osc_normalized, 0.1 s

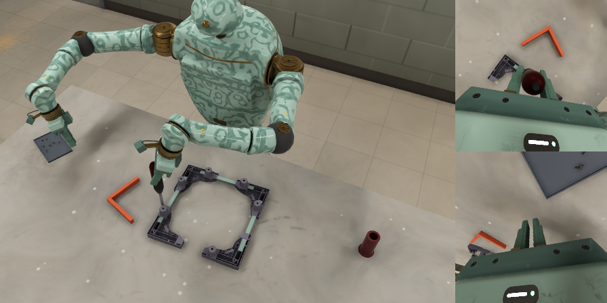R 557 -404 73, 1 30 -95, -70 -67 -22, 9. L 628 20 189, 22 -37 -90, -86 -50 0, 32. Base. Camera 1201 548 1134, -60 -30 -74, -44 90 0

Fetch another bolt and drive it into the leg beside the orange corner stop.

[0.018, -0.110, -0.005, -0.046, 0.047, -0.217, 0.83, 0.000, 0.000, 0.000, 0.000, 0.000, 0.000, 0.61, 0.000, 0.000, 0.000]
